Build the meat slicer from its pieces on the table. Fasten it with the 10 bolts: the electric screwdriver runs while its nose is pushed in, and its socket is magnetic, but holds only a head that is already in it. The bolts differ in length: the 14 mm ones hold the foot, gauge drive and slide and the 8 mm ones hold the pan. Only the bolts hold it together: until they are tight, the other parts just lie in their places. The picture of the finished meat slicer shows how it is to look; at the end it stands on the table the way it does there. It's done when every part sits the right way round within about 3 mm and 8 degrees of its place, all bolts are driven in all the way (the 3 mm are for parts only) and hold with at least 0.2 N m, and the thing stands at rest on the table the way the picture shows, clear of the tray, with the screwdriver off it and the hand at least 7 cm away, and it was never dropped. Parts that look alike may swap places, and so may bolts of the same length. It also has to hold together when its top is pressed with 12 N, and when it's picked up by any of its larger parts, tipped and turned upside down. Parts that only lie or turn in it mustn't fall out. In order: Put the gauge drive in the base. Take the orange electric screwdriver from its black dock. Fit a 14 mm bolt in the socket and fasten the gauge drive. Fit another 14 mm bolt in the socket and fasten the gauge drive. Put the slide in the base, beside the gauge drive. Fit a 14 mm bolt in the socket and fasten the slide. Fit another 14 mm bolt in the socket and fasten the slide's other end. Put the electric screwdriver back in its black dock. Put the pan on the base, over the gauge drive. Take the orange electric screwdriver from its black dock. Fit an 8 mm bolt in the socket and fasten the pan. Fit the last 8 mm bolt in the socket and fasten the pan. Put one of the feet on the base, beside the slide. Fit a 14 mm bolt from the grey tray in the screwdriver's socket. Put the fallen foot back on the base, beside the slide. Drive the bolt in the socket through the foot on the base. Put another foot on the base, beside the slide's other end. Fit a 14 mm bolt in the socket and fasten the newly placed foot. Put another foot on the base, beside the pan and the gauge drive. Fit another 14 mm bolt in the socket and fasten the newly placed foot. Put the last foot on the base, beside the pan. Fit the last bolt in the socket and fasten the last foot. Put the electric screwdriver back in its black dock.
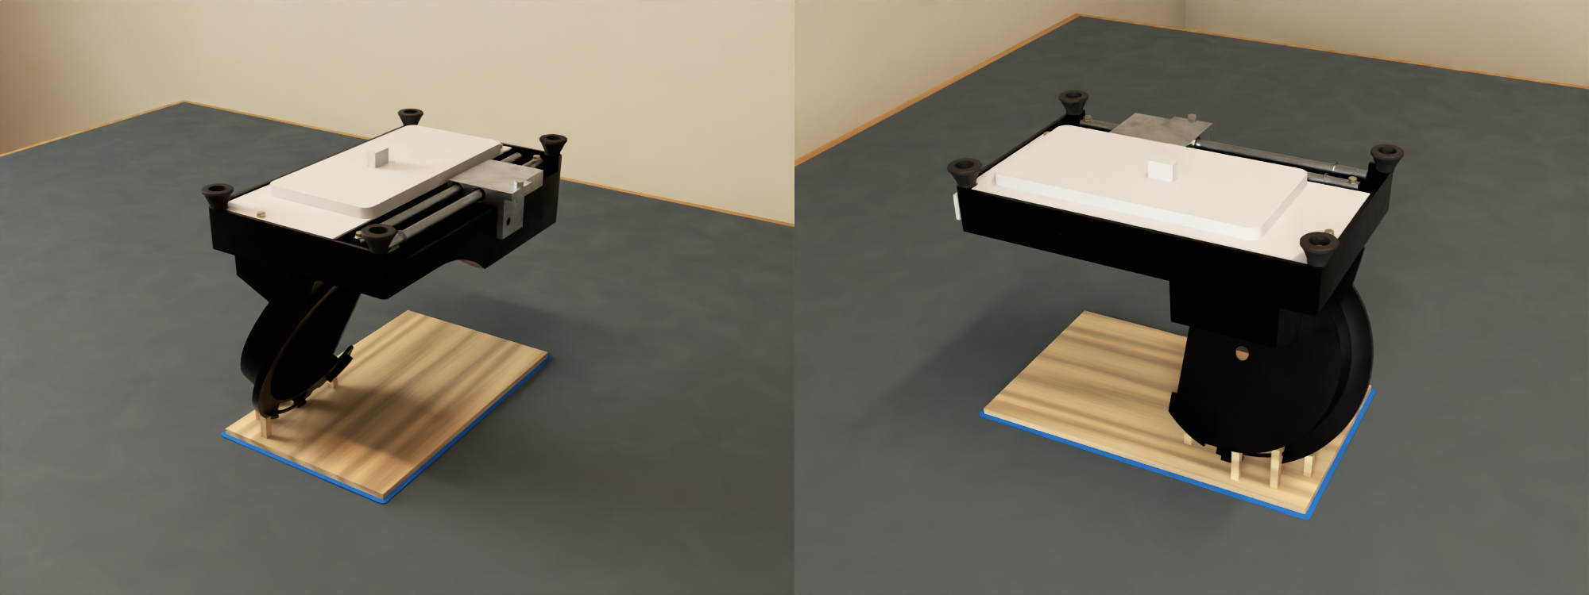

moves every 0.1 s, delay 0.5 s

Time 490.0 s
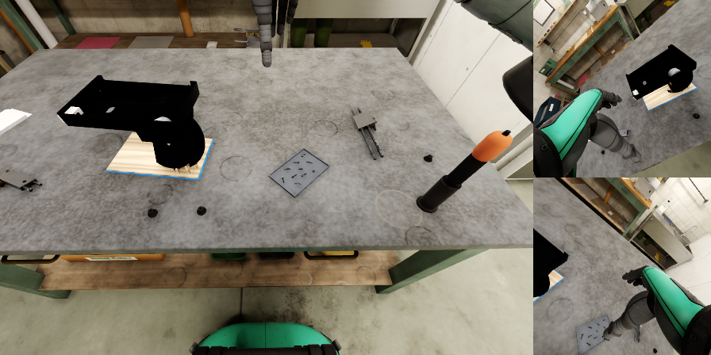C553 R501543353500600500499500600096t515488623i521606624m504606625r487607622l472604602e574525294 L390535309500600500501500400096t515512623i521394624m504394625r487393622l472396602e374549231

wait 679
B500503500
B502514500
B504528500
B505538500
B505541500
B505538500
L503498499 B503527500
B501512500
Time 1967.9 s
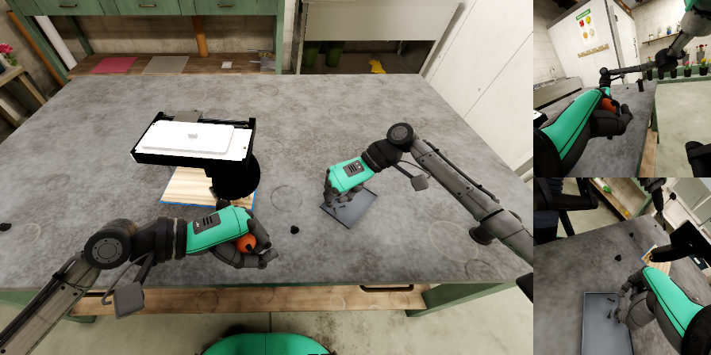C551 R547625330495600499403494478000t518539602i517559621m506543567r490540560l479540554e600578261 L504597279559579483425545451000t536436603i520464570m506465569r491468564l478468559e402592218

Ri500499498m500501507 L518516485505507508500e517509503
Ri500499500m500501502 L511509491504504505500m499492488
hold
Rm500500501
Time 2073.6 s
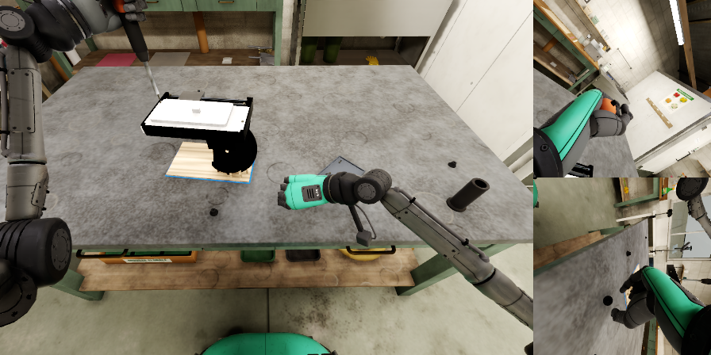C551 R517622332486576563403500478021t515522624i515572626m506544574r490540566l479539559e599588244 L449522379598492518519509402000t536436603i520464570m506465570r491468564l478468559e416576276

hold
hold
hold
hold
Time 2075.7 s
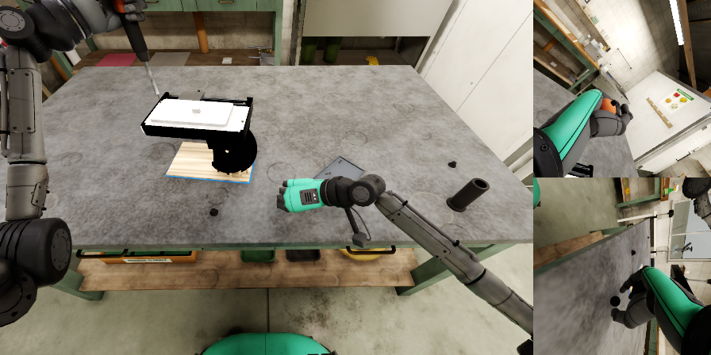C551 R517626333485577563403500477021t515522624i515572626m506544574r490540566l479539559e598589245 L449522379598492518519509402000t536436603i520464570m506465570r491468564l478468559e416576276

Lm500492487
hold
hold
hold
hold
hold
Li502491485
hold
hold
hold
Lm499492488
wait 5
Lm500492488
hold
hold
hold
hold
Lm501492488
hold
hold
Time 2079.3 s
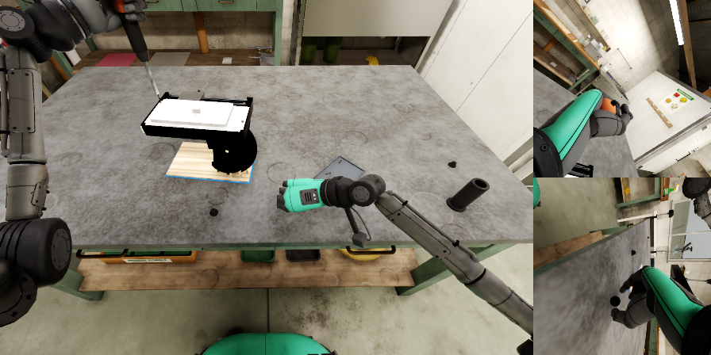C551 R517626333485577563403500477021t515522624i515572626m506544574r490540566l479539559e598589245 L449522379598492518519509402000t536436603i520464570m506465570r491468564l478468559e416576276

Lm499492488
R500502501 Lr500487491
R500505503
R499506504
R499505504
R500503502
R500501500
Lm500492488
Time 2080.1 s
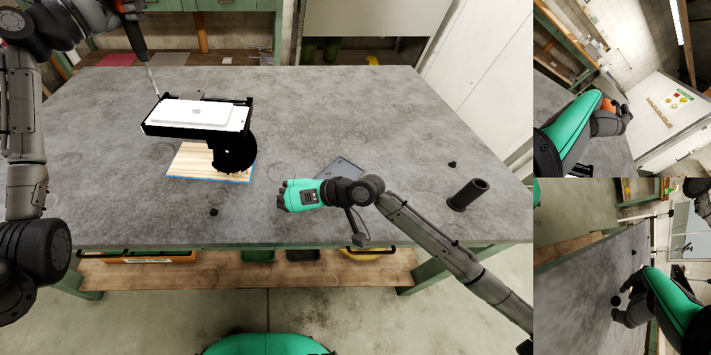C551 R517627333485577563403500477021t515522624i515572626m506544574r490540566l479539559e598589245 L449522379598492518519509402000t536436603i520464570m505465570r491468564l478468559e416576276

Rt500503500i500495499
Rt500505500 Lr499487491
Ri500496500
Rt500501500m500500499r500500499
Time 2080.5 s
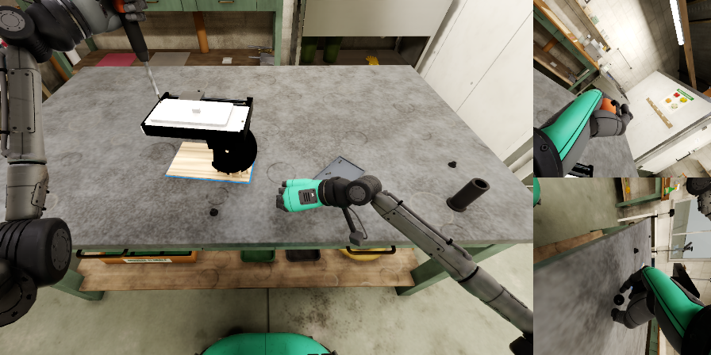C551 R517629335485577563403500477021t515522624i515572626m506544574r490540566l479539559e596589246 L449522379598492518519509402000t536436603i520464570m505465570r491468564l478468559e416576276

Rt500501500i500498500m500500498l500500499
Ri500497500r500501498
Rt500502500l500501498
Rm500500499 Lm501492487
Rt500502500i500498500r500500499
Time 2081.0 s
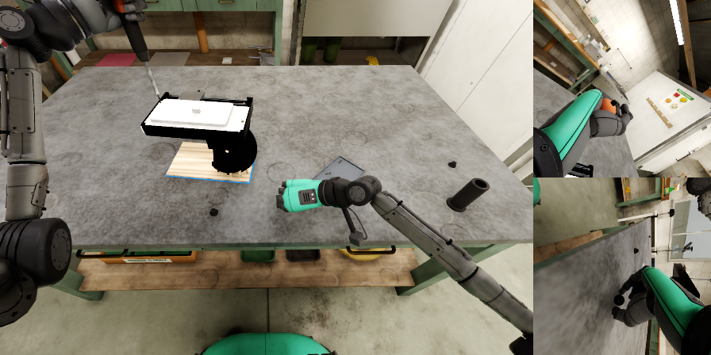C551 R517629335485577563403500477015t515526624i515568625m506544574r490540566l479539559e596589246 L449522379598492518519509402000t536436603i520464570m505465570r491468564l478468559e416576276

Rt500502500
Ri500497499
Rt500502499 Li501491485
hold
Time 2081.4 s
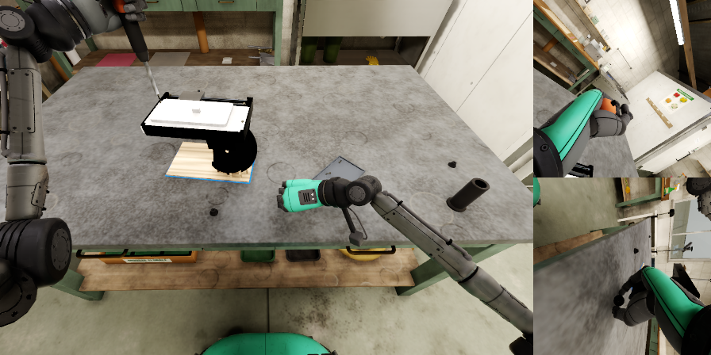C551 R517629335485577563403500477012t515527624i515565626m507544572r490541564l479539558e596589246 L449522379598492518519509402000t536436603i520464570m505465570r491468564l478468559e416576276

Rt500503500
Lm500492488
hold
hold
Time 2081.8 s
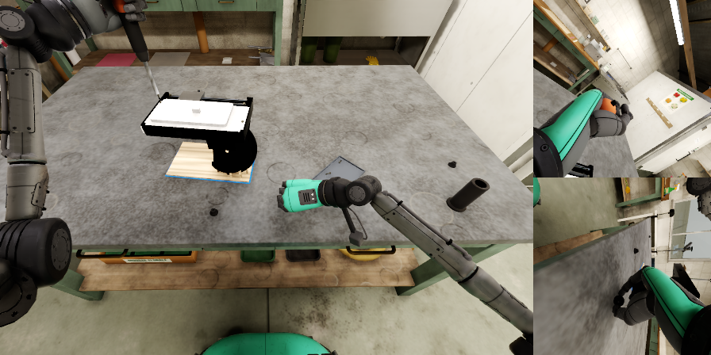C551 R517629335485577563403500477010t515528624i515563625m507544571r490541563l479540557e596589246 L449522379598492518519509402000t536436603i520464570m506465570r491468564l478468559e416576276

Rt500502499
Lr500487492
hold
hold
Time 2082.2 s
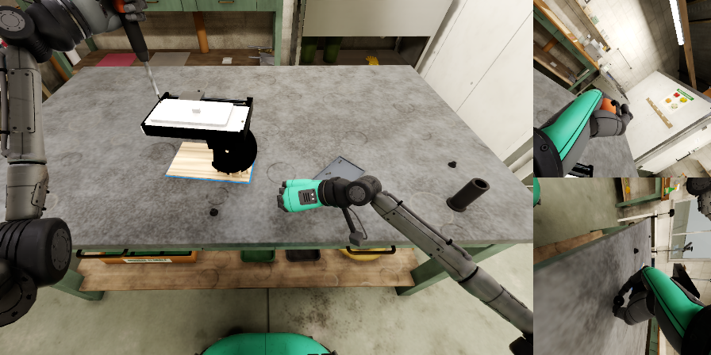C551 R517629335485577563403500477009t515529625i515563625m507544571r490541563l479540557e596589246 L449522379598492518519509402000t536436603i520464570m506465570r491468564l478468559e416576276

hold
Lr500487491
hold
hold
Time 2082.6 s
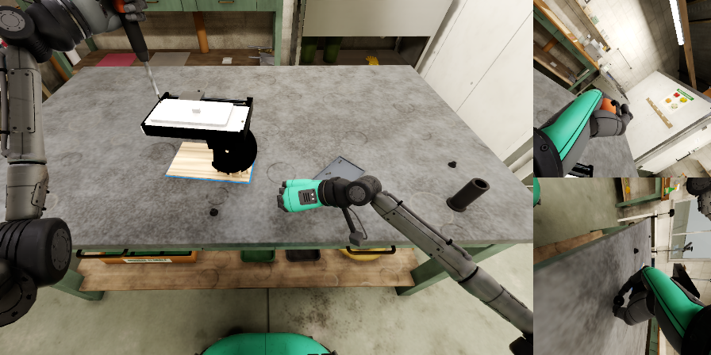C551 R517629335485577563403500477009t515529624i515563625m507544571r490541563l479540557e596589246 L449522379598492518519509402000t536436603i520464570m506465570r491468564l478468559e416576276

hold
Lm499492487
hold
hold
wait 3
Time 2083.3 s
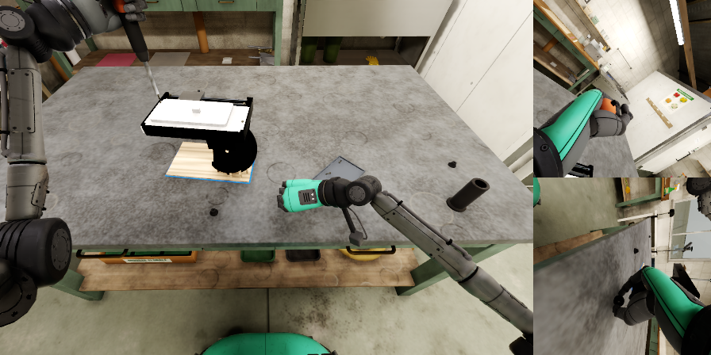C551 R517629335485577563403500477009t515529624i515563625m507544571r490541563l479540557e596589246 L449522379598492518519509402000t536436603i520464570m506465570r491468564l478468559e416576276

Li502491484m500492488
hold
hold
hold
Li502491485
Lm501492488
Ll499490490
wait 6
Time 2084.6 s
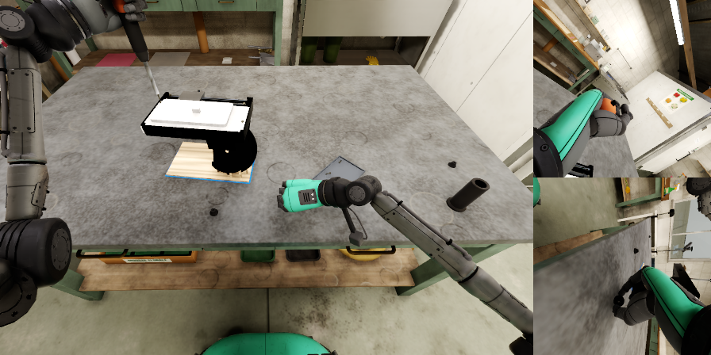C551 R517629335485577563403500477009t515529624i515563625m507544571r490541563l479540557e596589246 L449522379598492518519509402000t536436603i520464570m506465570r491468564l478468559e416576276

Lm500492487l500490490
hold
hold
hold
Li501491485
hold
Lm499492488
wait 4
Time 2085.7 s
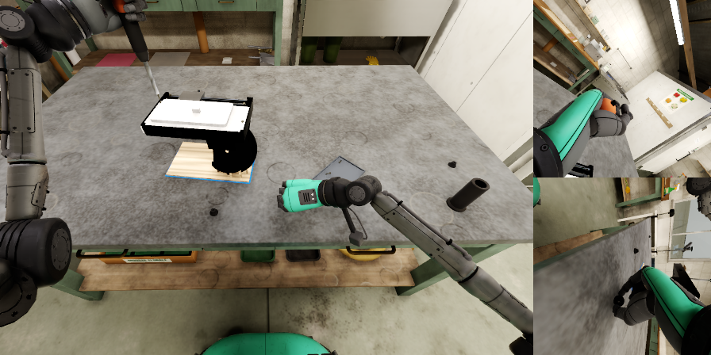C551 R517629335485577563403500477009t515529624i515563625m507544571r490541563l479540557e596589246 L449522379598492518519509402000t536436603i520464570m505465570r491468564l478468559e416576276

hold
Lm500492488
hold
hold
hold
Li502491485
Lm501492488
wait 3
R500498500
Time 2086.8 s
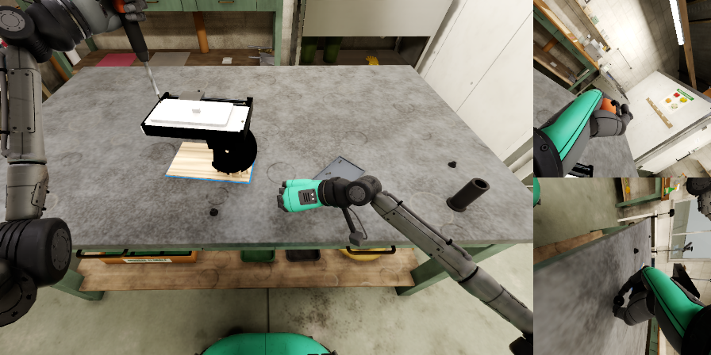C551 R517629335485577563403500477009t515529624i515563625m507544571r490541563l479540557e596589246 L449522379598492518519509402000t536436603i520464570m505465570r491468564l478468559e416576276

R500496500498500499500
R500494501493500498500
R500494502487500497500
R499495505479500495500 Lm500492487
R498495507472500493500
R498495507468500492500
